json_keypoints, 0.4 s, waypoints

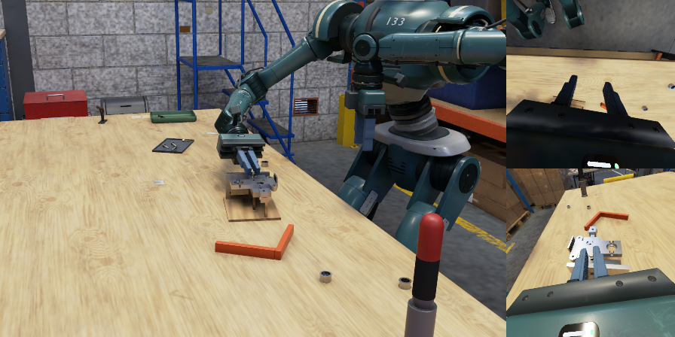R 506 3 844, 25 91 -33, 97 -23 8, 11. L 339 196 932, 0 0 -100, 44 90 0, 48. Base. Camera 1233 1078 1267, -53 -79 -31, -83 56 1
{"right": {"points": [476.2, -106.8, 883.1, 490.9, 6.2, 842.5, 520.6, -1.0, 844.8]}, "left": {"points": [338.8, 195.4, 1052.0, 354.0, 226.3, 932.1, 324.1, 164.7, 932.0]}, "base": [0.0, 0.0, 0.000]}

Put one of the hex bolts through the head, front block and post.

{"right": {"points": [476.3, -106.9, 883.1, 483.7, 7.9, 841.9, 528.0, -2.8, 845.5]}}
